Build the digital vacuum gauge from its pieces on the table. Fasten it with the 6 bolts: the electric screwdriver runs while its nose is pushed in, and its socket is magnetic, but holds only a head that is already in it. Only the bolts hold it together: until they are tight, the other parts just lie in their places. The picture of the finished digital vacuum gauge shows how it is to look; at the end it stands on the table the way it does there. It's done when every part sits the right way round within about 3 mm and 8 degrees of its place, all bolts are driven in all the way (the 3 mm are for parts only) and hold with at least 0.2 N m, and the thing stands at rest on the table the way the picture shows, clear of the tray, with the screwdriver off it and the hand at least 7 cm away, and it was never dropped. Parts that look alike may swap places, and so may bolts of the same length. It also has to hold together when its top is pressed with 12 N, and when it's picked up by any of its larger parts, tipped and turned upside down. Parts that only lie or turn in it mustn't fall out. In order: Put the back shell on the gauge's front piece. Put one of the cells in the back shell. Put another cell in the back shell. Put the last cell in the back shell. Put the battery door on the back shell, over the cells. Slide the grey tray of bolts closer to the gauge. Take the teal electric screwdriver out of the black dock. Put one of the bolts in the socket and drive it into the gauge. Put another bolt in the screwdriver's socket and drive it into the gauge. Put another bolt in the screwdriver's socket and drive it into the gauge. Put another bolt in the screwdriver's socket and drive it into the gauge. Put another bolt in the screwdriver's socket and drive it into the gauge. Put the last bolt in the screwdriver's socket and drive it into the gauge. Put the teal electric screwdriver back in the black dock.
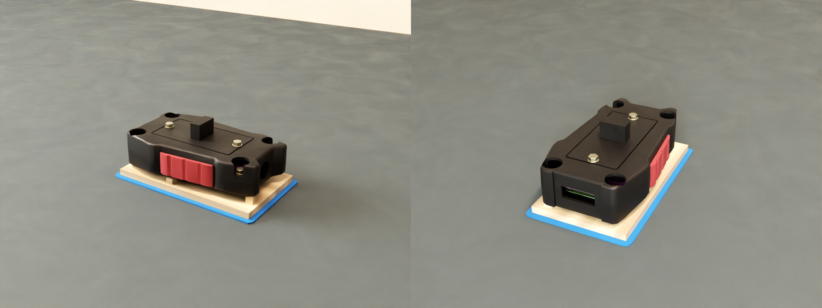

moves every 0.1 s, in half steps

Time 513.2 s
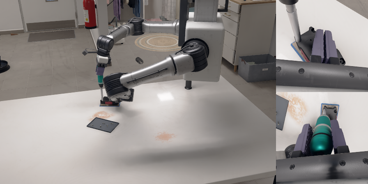C527 R437680661474596494480501598032e491633734 L448716667436532570574501568002e469654569

hold
hold
hold
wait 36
R502500499
R502506499
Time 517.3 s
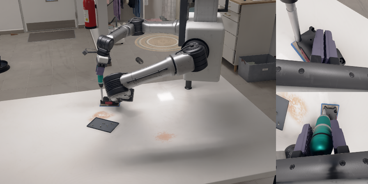C527 R437679661474596494480501598032e491633734 L448716667436532570574501568002e469654569

R502510499
R500512500
R502514499
hold
hold
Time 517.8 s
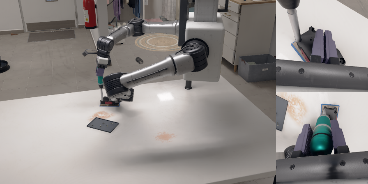C527 R437681661474596494480501598032e491634733 L448716667436532570574501568002e469654569

R503510501
hold
hold
R502512499
hold
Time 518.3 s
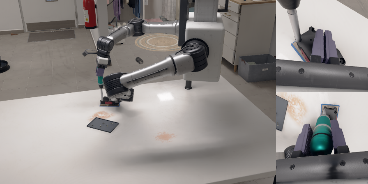C527 R437681661474596494480501598032e491634734 L448716667436532570574501568001e469654569

hold
hold
hold
hold
hold
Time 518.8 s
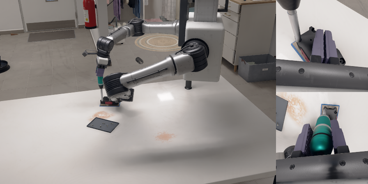C527 R437681661474596494479501598032e491634733 L448716667436532570574501568002e469654569

hold
hold
Re506544499
R503512501
hold
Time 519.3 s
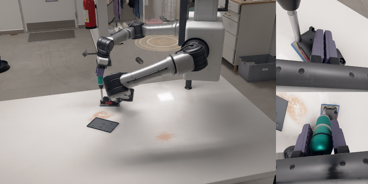C527 R437681661474596494479501598032e492639733 L448716667436532570574501568002e469653569

R503510501
hold
hold
R502512499
hold
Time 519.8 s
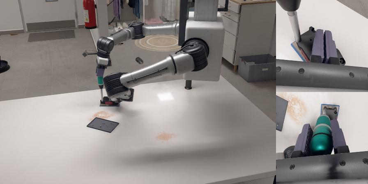C527 R437682661474596494479501598032e492639733 L448716667436532570574501568001e469653569

hold
R503512501
hold
hold
hold
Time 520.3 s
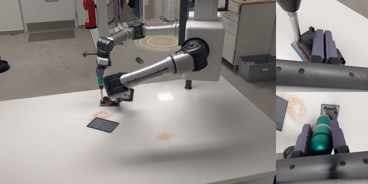C527 R437682661474596494479501598032e492639733 L448716667436532570574501568002e469653569

hold
R503512501
hold
hold
hold
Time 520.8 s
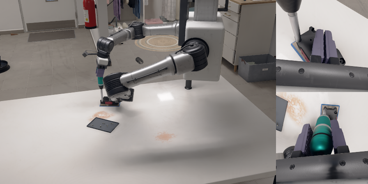C527 R437682661474596494479501598032e492640733 L448716667436532570574501568002e469653569

R502512499
hold
hold
hold
R504512500
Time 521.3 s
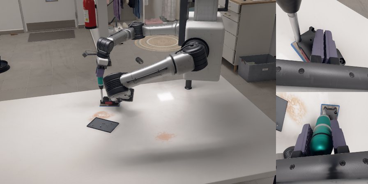C527 R437682661474596494479501598032e492640733 L448716667436532570574501568002e469653569

hold
hold
hold
hold
hold
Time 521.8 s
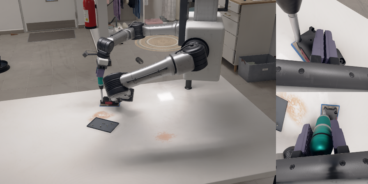C527 R437682661474596494479501598032e492640733 L448716667436532570574501568002e469653569

R503512501
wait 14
R503506501
R502502499
R502496499
R502494499
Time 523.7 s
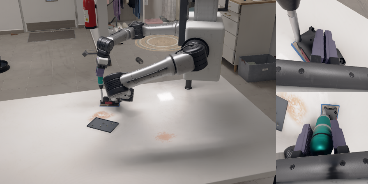C527 R437681661474596494479501598032e492639733 L448716667436532570574501568001e469653569

R503488501
R503478501
R501462502
R501448502 L503508497498500496508
R501426502 L502498484497500497500
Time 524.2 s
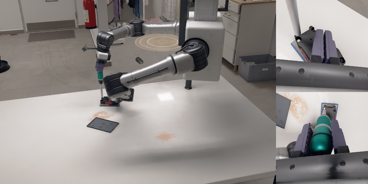C527 R437672661474596494480501598032e491635734 L449716667436533569574500568002e469653569

R502414499 L503486466492498492500
R501422497 L500488441480494480500
R498446496 L495502417467488469500e491426465
R498472496 L494510415462484462500e494426470
L498514426460484458500e497440477
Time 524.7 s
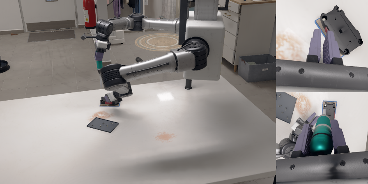C527 R437657660474596494479501598032e490626733 L448715649442562552567500574009e467639560

L502516434461484456500e498454481
L501516436463484455500e498460486
L498514435464484452500e499462492
L498510435464484452500e502476488
L500508435466484452500e503484488
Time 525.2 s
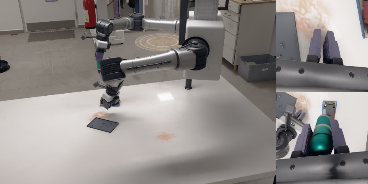C527 R437658661474596494480501598032e490626733 L448719632470593520555500583009e467629556

L506512430468484451500
L506508430472484451500
L505510432471484449500
L505510432473486448500
L506514434477486453500
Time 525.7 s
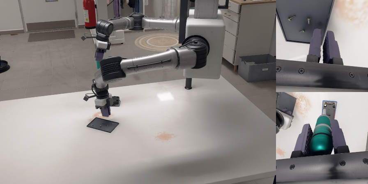C527 R437658661474596494480501598032e490626733 L450722613515599494543499590009e468628555

L506522449483490466500e505540491
R500498500 L504528470489494481500e505548491
L503522488496496491500
hold
hold
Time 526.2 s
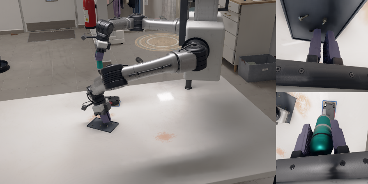C527 R437657661474596494480501598032e490627733 L451726607528595489539499592009e469636553

hold
hold
hold
hold
hold
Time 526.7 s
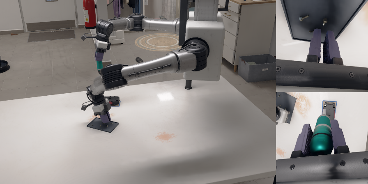C527 R437658661474596494480501598032e490627733 L451726607528595489539499592009e469636553

hold
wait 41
L500502500500502500500
L497510499
L497518499499504503500
L498518501
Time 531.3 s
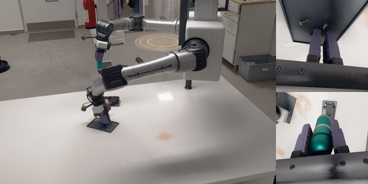C527 R437658661474596494480501598032e490627733 L451728607527595488540500592009e469637553

L498512501
L497508499
L497508499
hold
hold
hold
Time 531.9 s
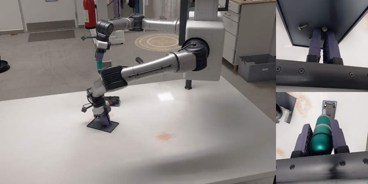C527 R437658661474596494480501598032e490627733 L451730607527596488541500591009e469638554

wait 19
L499500498
L500492500
L498484501
L498482501
hold
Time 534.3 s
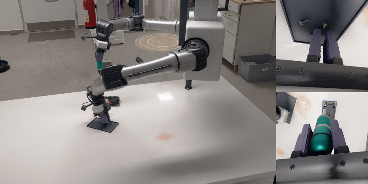C527 R437658661474596494480501598032e490627733 L451727607527596488541500591009e469637553

L500496500
hold
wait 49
L500500500500500500540
L498488496500496500540
L494466492501492502540
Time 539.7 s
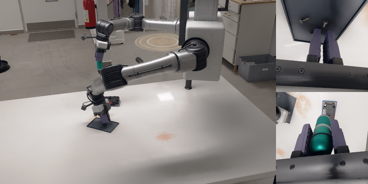C527 R437658661474596494480501598032e490627733 L451726607527596488540500592009e469636552

L490458487502476506540e507468471
L492466486504454509540
L494476485502440510540
L494482487501436513540
L491484489499436513540e513480466
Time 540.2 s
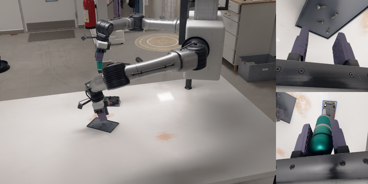C527 R438658661474596494479501598032e490626733 L448718604521598500499500600050e472630542

L489484490498436512540
L489482490497436512535
L490484487497436512500e510478478
L490484487494436511500
L489482485491434510500
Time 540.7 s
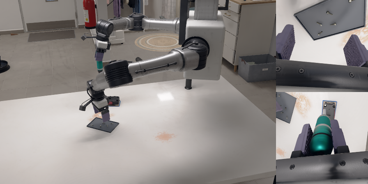C527 R437658661474596494480501598032e490626733 L445713600508600505443500582094e475624536

L490482482491436508500
L489482479491438508500e510496483
L489494481492448506500
L492510486495464504500
L495516493496480502500
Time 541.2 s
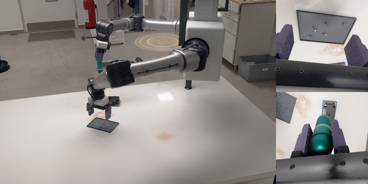C527 R437658661474596494480501598032e490627733 L443711595500600500411500545094e477624533

hold
hold
hold
hold
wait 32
L500500500501500502460
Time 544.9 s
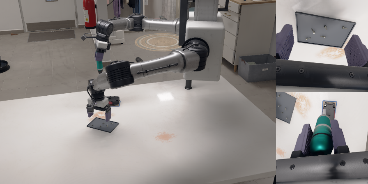C527 R437658661474596494480501598032e490627733 L443713595500600499409500542094e477624533

L504506514502504499460
L510512528502510499460
L510516533506528498500
L509516526508550494460
L510514518509562492460
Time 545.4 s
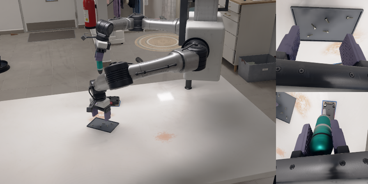C527 R437658661474596494480501598032e490627733 L445716601502600503420500560069e475627536

L511512515509564492460
L508510514509562490460
L509512511508562488460
L509512511506564489461e491512519
Re501496502 L509510511506564489500
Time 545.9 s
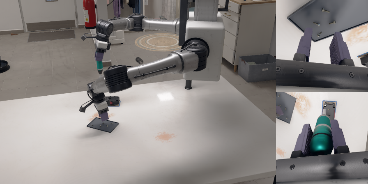C527 R437658661474596494480501598032e490627733 L448719605514599505467500594030e473632539

L508510509503564488500
L508512509501564487500
L508518509499562487500
L506518508499560487500e487512541
L504522505498548490500
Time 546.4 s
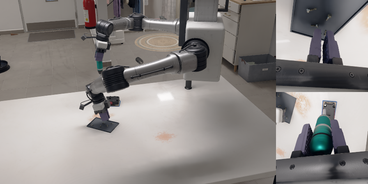C527 R437658661474596494480501598032e490626733 L450723607527596494524499597008e470636548

L499524503498532494500
L500522500498516496500
hold
hold
hold
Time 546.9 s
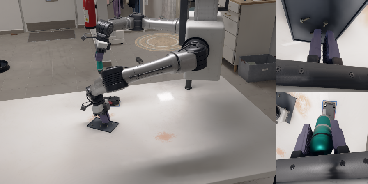C527 R437658661474596494480501598032e490626733 L450726607529595489538499592008e469638552

hold
hold
hold
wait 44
L499506498500502500500
L499514498499504503500
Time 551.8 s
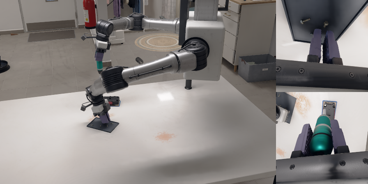C527 R437658661474596494480501598032e490626733 L450727607528595489539500592008e469638552

L500514500499504503500
L500510500
L497508499
L497508499
hold
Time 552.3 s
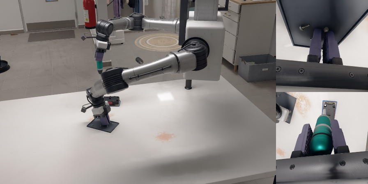C527 R437658661474596494480501598032e490626733 L450730607527596488540500592008e469640553

L500502500
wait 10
L500502500500500500492
hold
hold
hold
hold
